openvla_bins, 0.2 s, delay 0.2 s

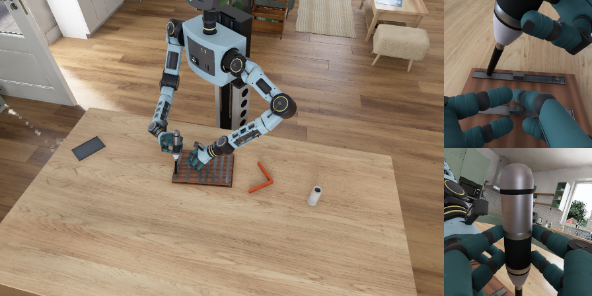R -213 -4 1315, 57 41 -71, -82 20 -54, 26, tips 18 -21 130, 19 21 131, -19 21 131, -19 -21 130. L -164 65 1382, -82 35 46, 2 -77 64, 0, tips 1 0 132, 19 -13 105, -19 -13 106, -19 13 106. Base. Camera 1166, -1 -64 -77

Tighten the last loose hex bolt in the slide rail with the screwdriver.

128 127 127 128 128 128 25 128 128 128 128 128 128 128 128 128 128 128 128 128 128 128 128 128 128 0 128 128 128 128 128 128 128 128 128 128 128 128 128 128 128
